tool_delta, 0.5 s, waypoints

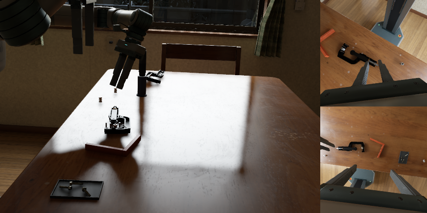R -210 181 1077, 0 100 0, -5 0 -100, 128. L -149 376 1384, -32 92 -24, -63 -2 78, 36. Base. Camera 490, 1 31 95, 100 -4 0

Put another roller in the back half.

R500500500500500500500 L401665472505434477501 B500500500
